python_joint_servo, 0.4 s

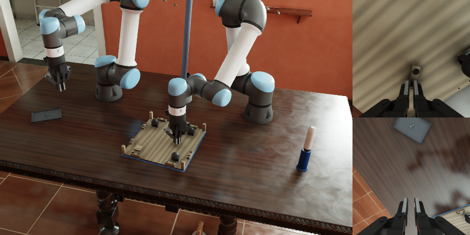R joints -23 -14 113 99 90 -83, 465 -449 276, 0 0 -100, -87 50 0, 11. L joints 28 15 121 136 90 71, 427 75 52, 0 0 -100, -69 72 0, 6. Camera 1724 401 1075, -80 -20 -56, -25 97 1
right.servo_j([-0.406, -0.249, 1.970, 1.722, 1.571, -1.456])
right.gripper.move(0.011)
left.servo_j([0.484, 0.266, 2.107, 2.376, 1.568, 1.245])
left.gripper.move(0.006)

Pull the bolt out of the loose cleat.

left.gripper.move(0.000)
